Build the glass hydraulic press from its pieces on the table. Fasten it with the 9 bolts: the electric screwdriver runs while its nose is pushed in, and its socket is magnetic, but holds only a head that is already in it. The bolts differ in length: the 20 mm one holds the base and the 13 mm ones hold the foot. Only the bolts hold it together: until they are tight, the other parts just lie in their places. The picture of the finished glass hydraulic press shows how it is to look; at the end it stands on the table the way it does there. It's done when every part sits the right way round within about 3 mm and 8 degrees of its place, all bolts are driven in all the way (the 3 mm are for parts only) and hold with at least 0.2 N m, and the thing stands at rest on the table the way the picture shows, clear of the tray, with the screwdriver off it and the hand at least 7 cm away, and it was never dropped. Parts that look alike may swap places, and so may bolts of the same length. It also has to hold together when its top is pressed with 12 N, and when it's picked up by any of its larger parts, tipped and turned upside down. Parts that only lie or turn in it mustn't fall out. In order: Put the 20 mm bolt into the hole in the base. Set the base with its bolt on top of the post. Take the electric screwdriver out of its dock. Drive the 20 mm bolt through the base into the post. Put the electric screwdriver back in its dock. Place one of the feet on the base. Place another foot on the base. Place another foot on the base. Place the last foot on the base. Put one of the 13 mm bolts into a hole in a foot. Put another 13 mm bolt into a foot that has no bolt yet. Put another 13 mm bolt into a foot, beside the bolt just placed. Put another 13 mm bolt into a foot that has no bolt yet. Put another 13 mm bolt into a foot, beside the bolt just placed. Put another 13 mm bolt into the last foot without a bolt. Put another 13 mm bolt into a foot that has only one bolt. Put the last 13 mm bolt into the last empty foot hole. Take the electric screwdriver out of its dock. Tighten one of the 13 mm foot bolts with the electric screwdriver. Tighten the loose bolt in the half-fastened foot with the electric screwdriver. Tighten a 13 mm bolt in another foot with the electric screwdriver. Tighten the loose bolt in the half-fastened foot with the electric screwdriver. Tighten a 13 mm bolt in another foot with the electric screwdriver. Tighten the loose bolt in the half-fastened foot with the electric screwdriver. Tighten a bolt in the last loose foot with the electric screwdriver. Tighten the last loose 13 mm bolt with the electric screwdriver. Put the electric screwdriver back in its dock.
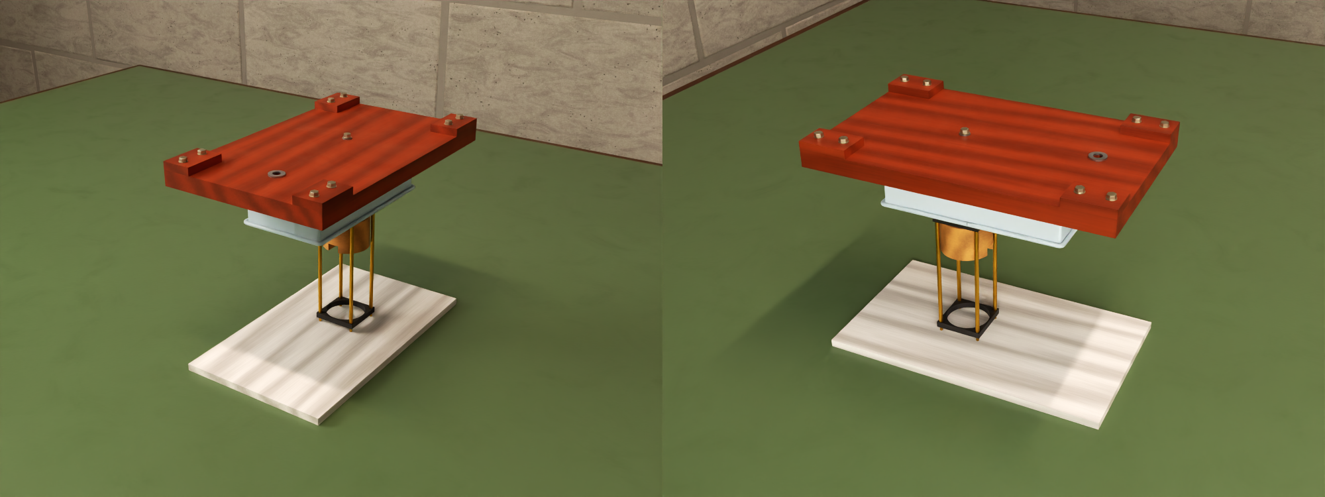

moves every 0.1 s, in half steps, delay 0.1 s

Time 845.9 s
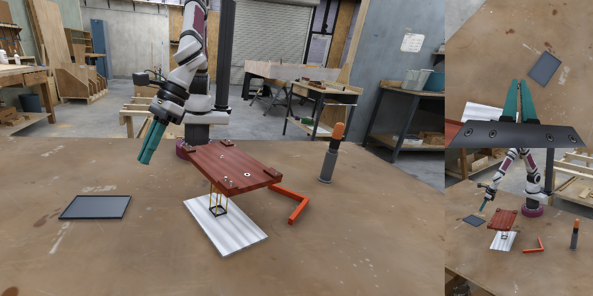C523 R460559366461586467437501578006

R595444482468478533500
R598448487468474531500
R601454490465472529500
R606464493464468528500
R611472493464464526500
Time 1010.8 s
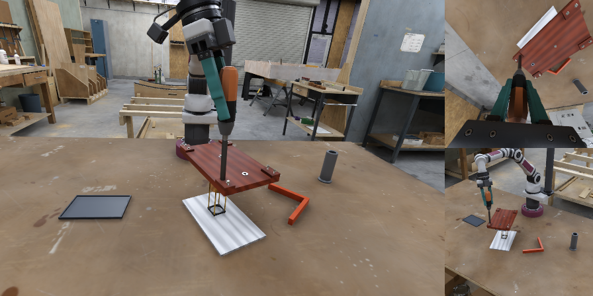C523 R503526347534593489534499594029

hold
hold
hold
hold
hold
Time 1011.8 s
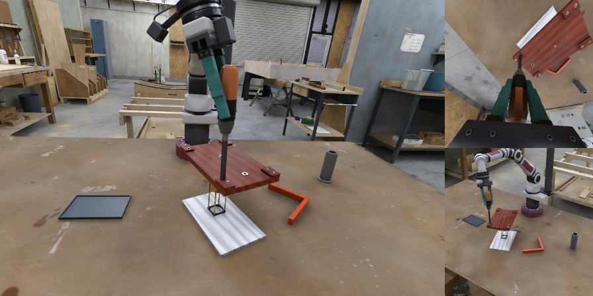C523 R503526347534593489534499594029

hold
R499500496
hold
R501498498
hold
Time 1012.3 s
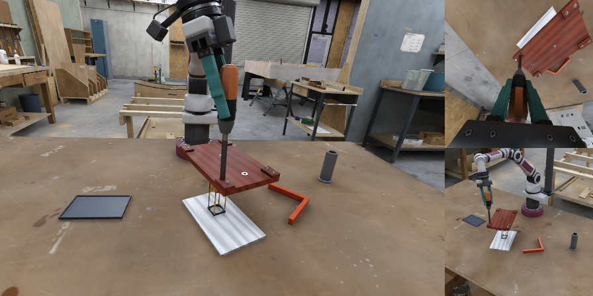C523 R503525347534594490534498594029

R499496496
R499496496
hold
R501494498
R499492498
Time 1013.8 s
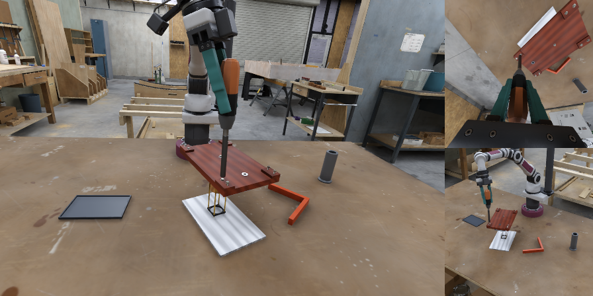C523 R503523346533594489534499594029

hold
hold
hold
hold
hold
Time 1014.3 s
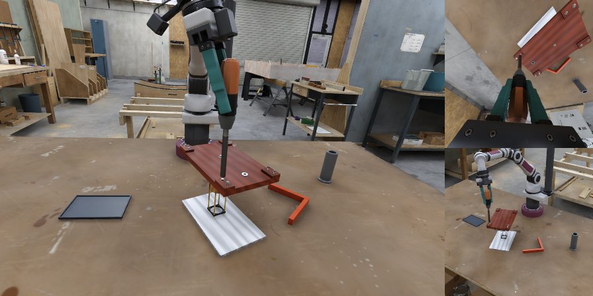C523 R503523346533594489534499594029

hold
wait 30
R500496500
R501492498500504500500
R506488494500508500500
R513488488500512500500
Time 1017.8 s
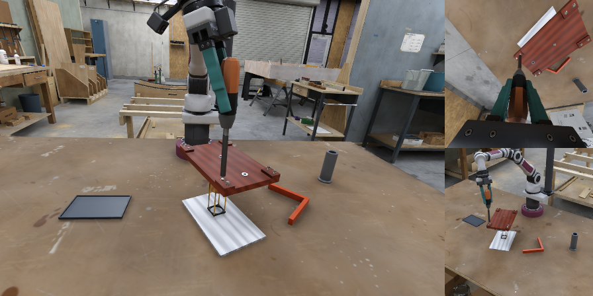C523 R503523346533594488535499594029

R518490482500516500500
R519494480499518498500
R514496483498516499500
R509498489498510501500
hold
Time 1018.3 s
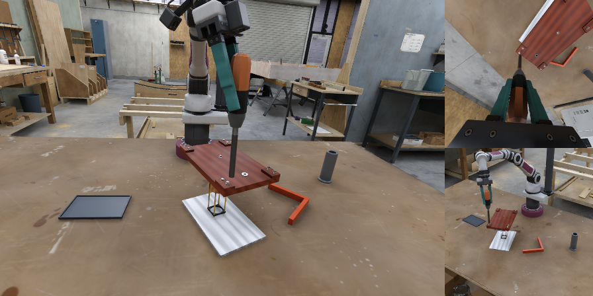C523 R507521342531594484547499588029

hold
hold
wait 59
R498502501
R495504504
R490506507
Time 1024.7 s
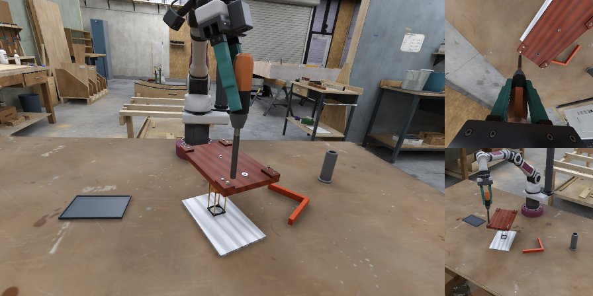C523 R508521341531594483549500587029

R489508505
R491506505
R494502502
R496500501
hold
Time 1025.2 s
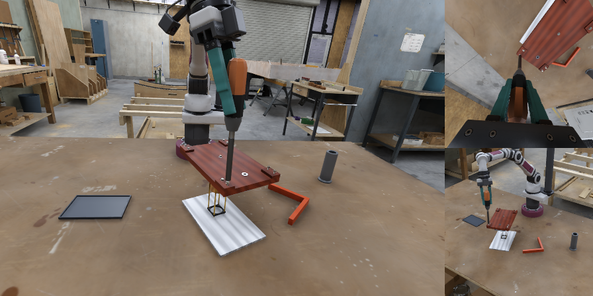C523 R506523342531594483549500587029

hold
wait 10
R500500500
R500504500
R500506500
hold
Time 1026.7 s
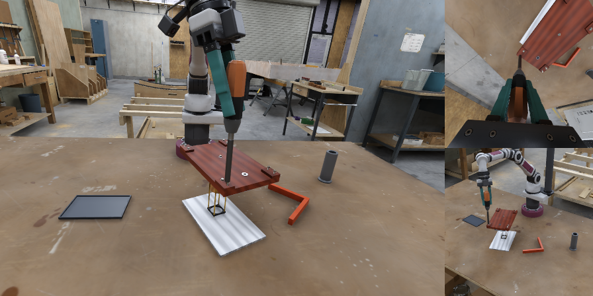C523 R505524342531594483549500587029

R500504500
R500506500
hold
R500506500
hold
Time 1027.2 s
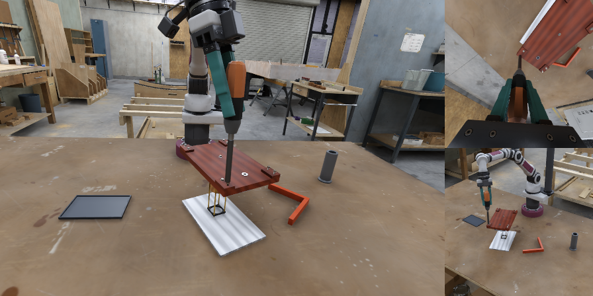C523 R505524342531594483549500587029

R500506500
hold
R500506500
hold
R499508498
hold
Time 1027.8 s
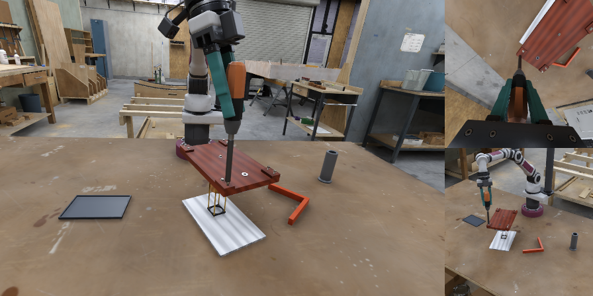C523 R505524343531594483549499587029

R500506500
hold
R500506500
hold
hold
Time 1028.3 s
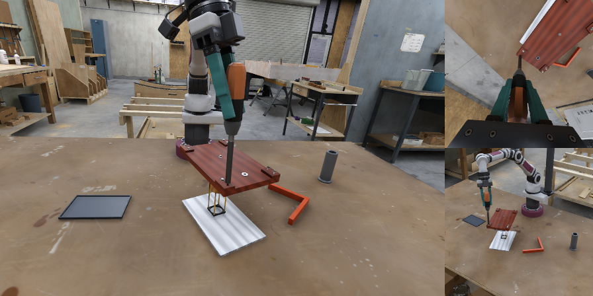C523 R506525343531594483549500587029

R500506500
hold
hold
R500506500
hold
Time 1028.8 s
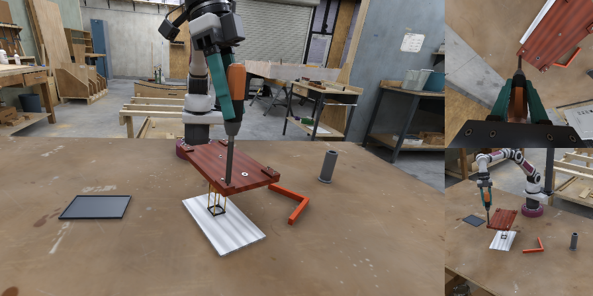C523 R506525343531594483549500587029

hold
R500506500
hold
hold
R500506500
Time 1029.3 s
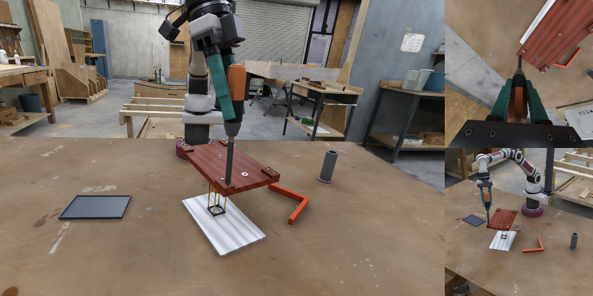C523 R506525343531594483549500587029

hold
hold
R498506501
hold
hold
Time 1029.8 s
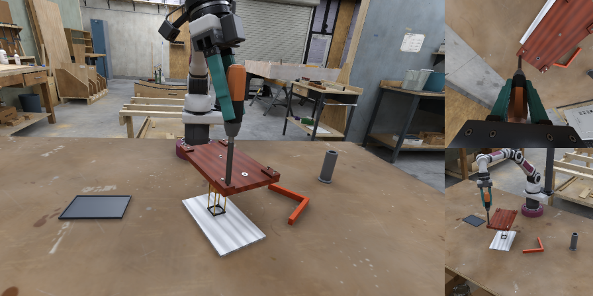C523 R506525343531593483549500587029

R500506500
hold
hold
hold
R500506500
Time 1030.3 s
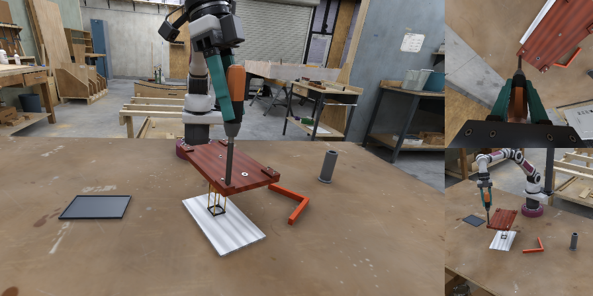C523 R506525343531593483549500587029

hold
hold
hold
hold
hold
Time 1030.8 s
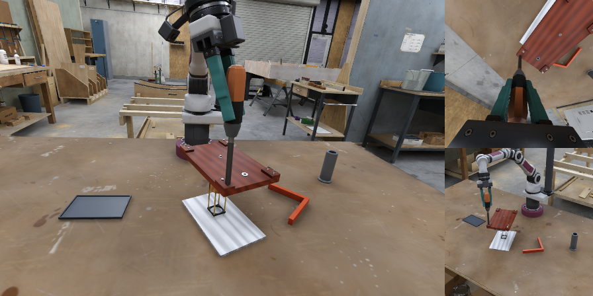C523 R506525343531594483549500587029

R500506500
hold
hold
hold
hold
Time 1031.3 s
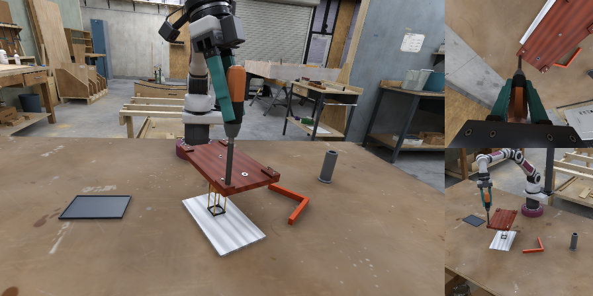C523 R506525343531594483549500587029

hold
hold
hold
R498506501
hold
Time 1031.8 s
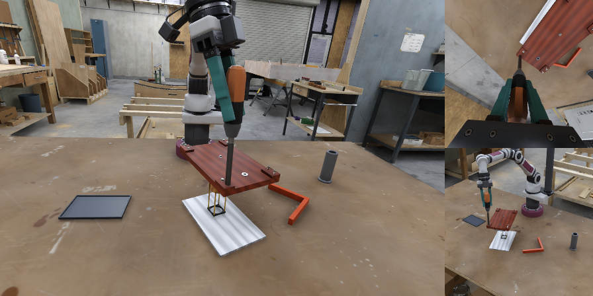C523 R506526343531594483549500587029

hold
hold
hold
R500506500
hold
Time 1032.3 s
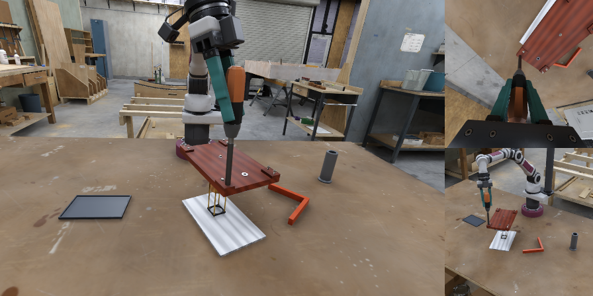C523 R505526343531593483549500587029

hold
hold
hold
hold
hold
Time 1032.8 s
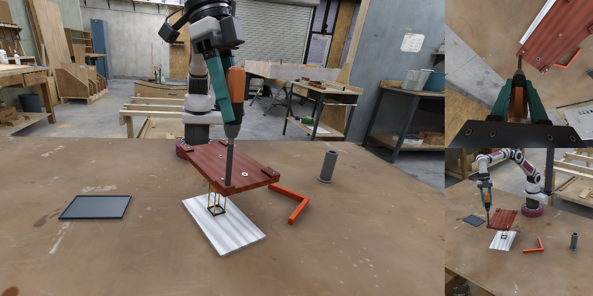C523 R506526343531593483549500587029

hold
hold
hold
hold
R500506500
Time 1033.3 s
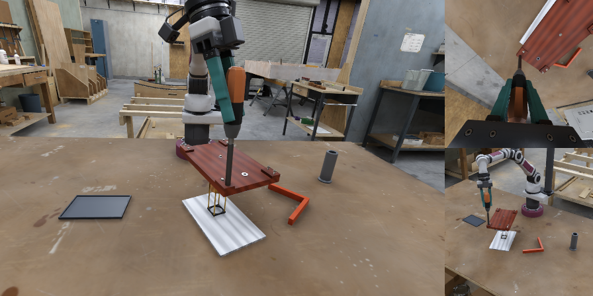C523 R506526343531593483549500587029

hold
hold
hold
R498506499
hold
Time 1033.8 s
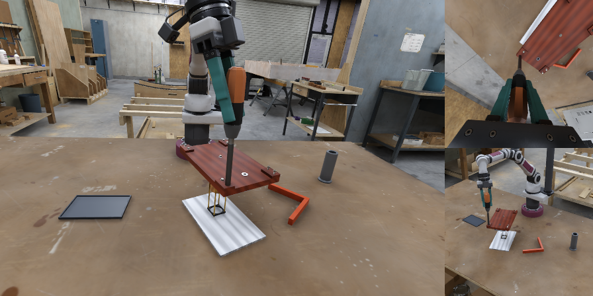C523 R506526343531594483548500588029

hold
R500508500
hold
R500506500
hold
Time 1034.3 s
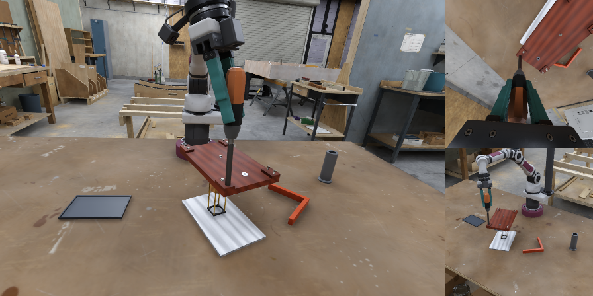C523 R506526343531593483549500587029

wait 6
R499502498
R499500496
R501500496
R499500496
R499500496
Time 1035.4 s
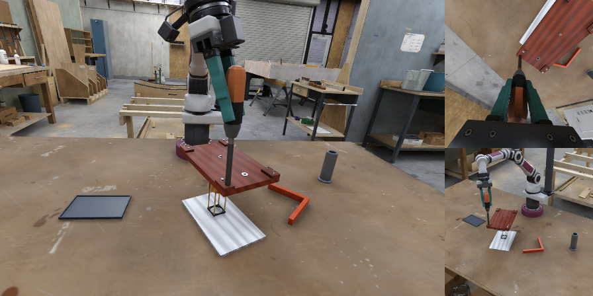C523 R506526342531594484549499587029

R499498496
hold
R501496498498500501500
hold
R499494498
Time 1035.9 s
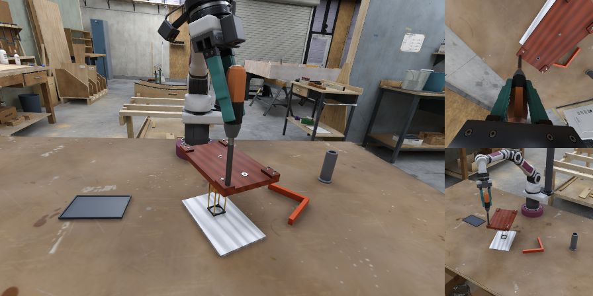C523 R506525342531594484549498587029

R499494496
R499492496
hold
R499496498
R500496500
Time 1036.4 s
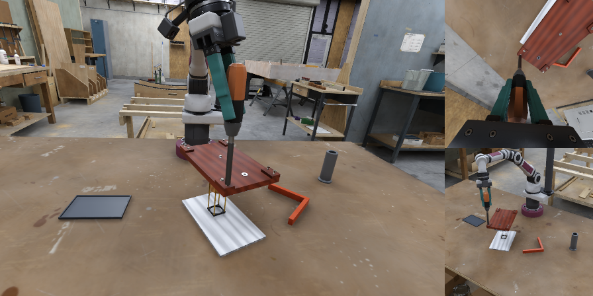C523 R506525342531594484549499587029

R500494500
R500492500
R500492500
R500494500
hold
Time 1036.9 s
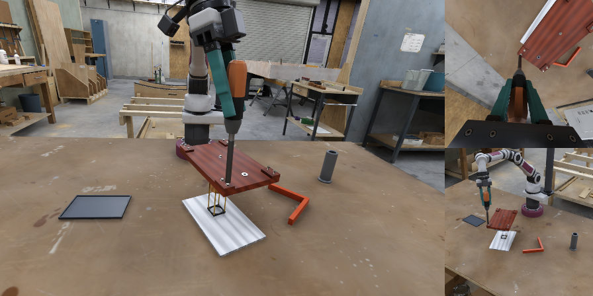C523 R506523341531594483549499587029

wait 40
R501498502
R501496502
R505490503
R515484508
R528482517
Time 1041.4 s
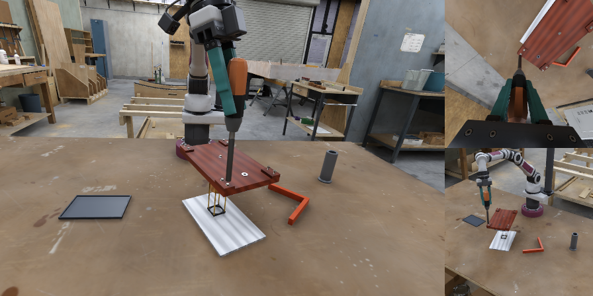C523 R506522342531594483549500587029

R548482527500498500500
R567484536500496500500
R577490541
R577496541501496498500
R570504537
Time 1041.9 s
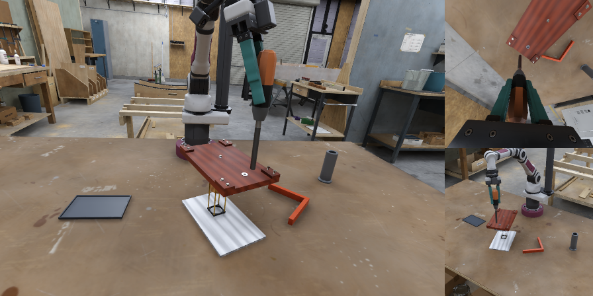C523 R520519349530594484548500588029

R557510531500498500500
R537508520500498500500
R520506511
R507502504
hold
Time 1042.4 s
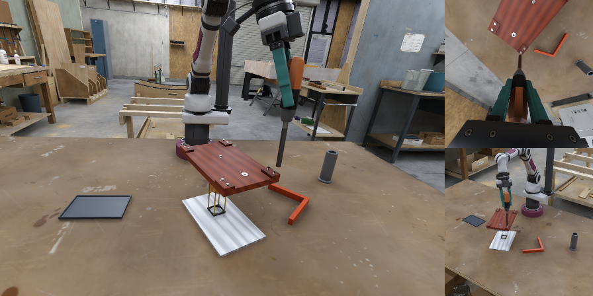C523 R532521356531594485546499589029

hold
hold
R500498500
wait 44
R496502501
R492506502
R491508505
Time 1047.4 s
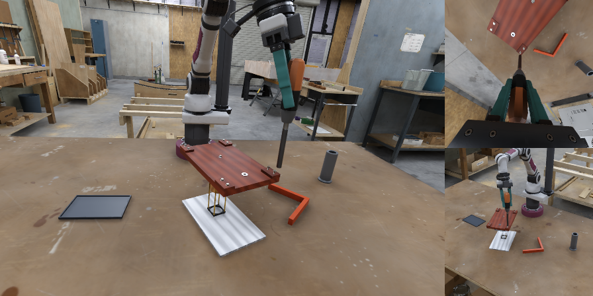C523 R532522356531594485546499589029

R491508505
hold
R496500501
hold
hold
hold
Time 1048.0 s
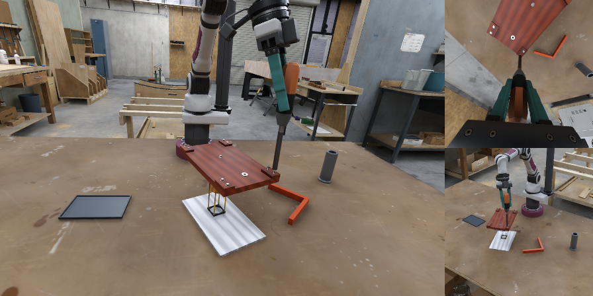C523 R531523357531594485546499589029

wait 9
R500502500
R500504500
R500506500
hold
R500504500
R500506500
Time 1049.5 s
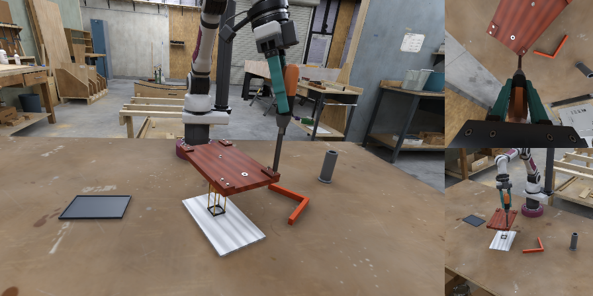C523 R531524357532594484546499589029

hold
hold
R500504500
R502506499
hold
